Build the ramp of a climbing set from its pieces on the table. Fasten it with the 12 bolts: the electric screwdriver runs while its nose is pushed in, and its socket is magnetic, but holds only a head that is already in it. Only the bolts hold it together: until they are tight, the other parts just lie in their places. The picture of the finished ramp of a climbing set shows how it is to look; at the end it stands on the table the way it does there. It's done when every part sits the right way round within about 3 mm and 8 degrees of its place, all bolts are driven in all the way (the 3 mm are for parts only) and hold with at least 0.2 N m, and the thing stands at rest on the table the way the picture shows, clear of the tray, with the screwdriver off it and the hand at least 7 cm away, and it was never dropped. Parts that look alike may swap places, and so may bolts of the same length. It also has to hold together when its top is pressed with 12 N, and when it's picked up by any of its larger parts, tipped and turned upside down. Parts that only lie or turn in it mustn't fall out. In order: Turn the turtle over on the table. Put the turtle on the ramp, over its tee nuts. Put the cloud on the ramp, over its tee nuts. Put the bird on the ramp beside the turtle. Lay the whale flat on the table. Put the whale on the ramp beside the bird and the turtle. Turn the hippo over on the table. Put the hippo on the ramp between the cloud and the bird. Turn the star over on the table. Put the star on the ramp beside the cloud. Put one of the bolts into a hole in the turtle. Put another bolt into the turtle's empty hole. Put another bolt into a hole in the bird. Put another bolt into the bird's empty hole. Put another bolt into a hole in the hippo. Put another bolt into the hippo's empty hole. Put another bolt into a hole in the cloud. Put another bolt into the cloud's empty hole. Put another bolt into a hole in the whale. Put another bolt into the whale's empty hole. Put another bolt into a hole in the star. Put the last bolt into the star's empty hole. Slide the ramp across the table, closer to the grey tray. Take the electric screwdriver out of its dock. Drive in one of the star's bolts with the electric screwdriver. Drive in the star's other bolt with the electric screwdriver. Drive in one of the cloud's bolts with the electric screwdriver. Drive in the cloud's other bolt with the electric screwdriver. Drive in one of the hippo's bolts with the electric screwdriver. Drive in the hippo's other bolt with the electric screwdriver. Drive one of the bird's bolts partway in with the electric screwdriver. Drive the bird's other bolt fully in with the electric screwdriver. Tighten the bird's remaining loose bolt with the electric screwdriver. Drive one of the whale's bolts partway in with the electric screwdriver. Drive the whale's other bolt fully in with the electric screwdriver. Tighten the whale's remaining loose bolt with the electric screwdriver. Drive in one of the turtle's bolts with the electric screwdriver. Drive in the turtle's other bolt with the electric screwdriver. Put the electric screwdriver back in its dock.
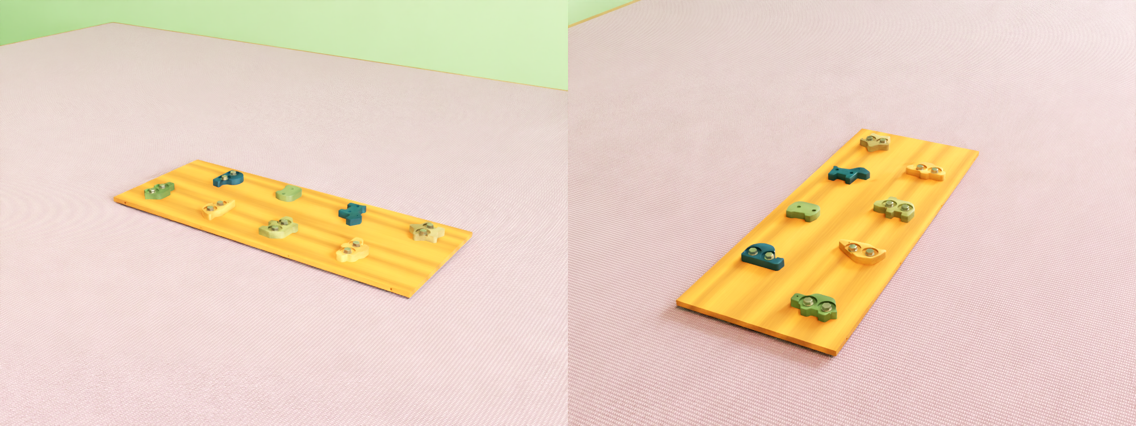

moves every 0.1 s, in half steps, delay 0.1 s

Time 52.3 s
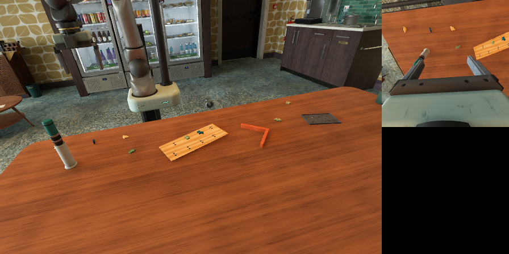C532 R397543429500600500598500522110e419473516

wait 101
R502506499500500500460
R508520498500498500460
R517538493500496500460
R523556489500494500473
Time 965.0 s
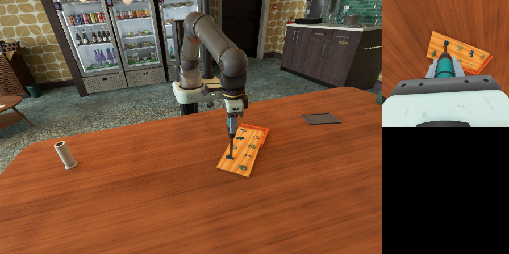C532 R530593390505599509496491599033e504515471

R501498506492458498500
R504496511488484503500e507466524
R504498514489496504500
R503498510492498502500
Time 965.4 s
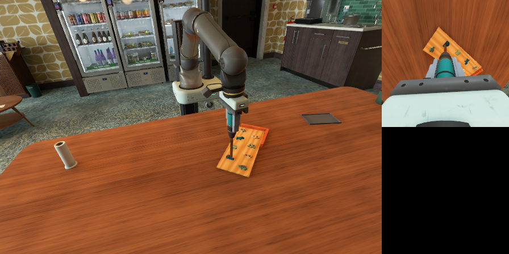C532 R531593392503600504470497595033e503512473

R500500504
R500502500
hold
hold
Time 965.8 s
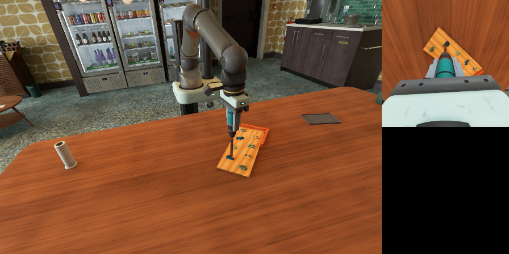C532 R531593393503600502469499595033e504509475

hold
hold
hold
hold
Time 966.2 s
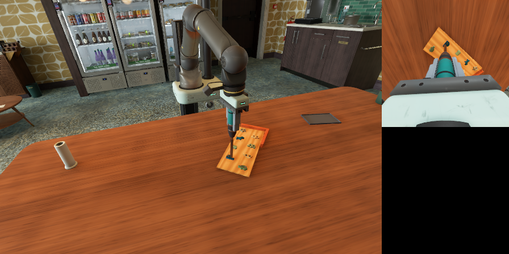C532 R531593393503600502469499595033e504509475

hold
hold
hold
hold
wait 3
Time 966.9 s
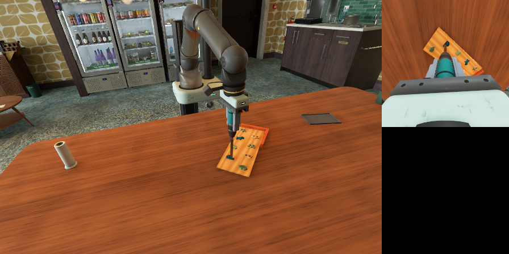C532 R531593393503600502469499595033e504509475

hold
hold
hold
hold
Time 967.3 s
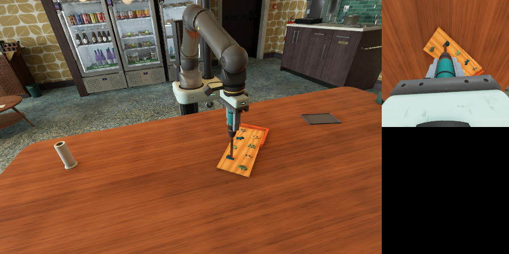C532 R531593393503600502469499595033e504509475

hold
hold
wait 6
R498500501500502500500
R498498501
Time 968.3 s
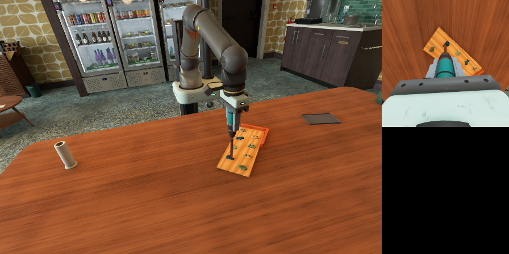C532 R531593393503600502469499595033e504509475

hold
R500500500
hold
hold
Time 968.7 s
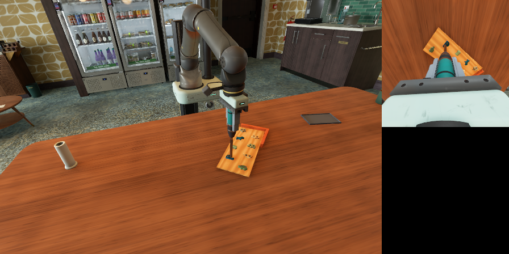C532 R531594393503600502470499595033e504509475

R500500500
hold
hold
hold
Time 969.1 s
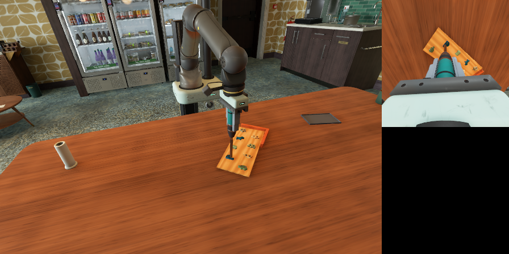C532 R531594393503600502470499595033e504509475

hold
hold
hold
hold
